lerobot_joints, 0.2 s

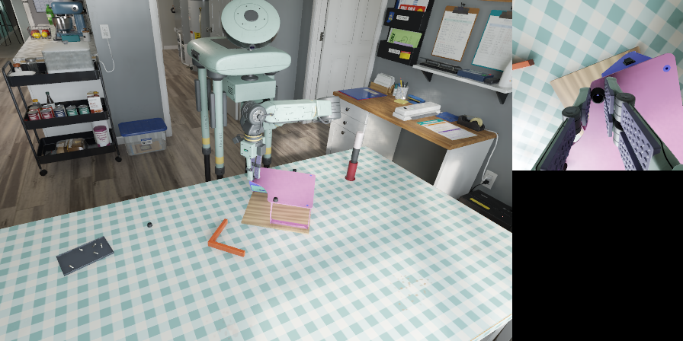R joints -39 109 71 122 64 96 62, 558 -169 148, 0 0 -100, -50 86 0, 16. Torso joints 557. Base. Camera 1458 -608 777, -76 38 -52, 43 90 3
{"j1.pos": -38.8, "j2.pos": 109.0, "j3.pos": 70.7, "j4.pos": 121.6, "j5.pos": 63.8, "j6.pos": 95.6, "j7.pos": 62.3, "grip.pos": 13, "t1.pos": 557.2, "forward.pos": 0.0, "left.pos": 0.0, "turn_left.pos": 0.0}

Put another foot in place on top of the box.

{"j1.pos": -38.8, "j2.pos": 108.8, "j3.pos": 71.1, "j4.pos": 122.0, "j5.pos": 64.1, "j6.pos": 95.2, "j7.pos": 62.1, "grip.pos": 23, "t1.pos": 557.2, "forward.pos": 0.0, "left.pos": -0.1, "turn_left.pos": 0.0}
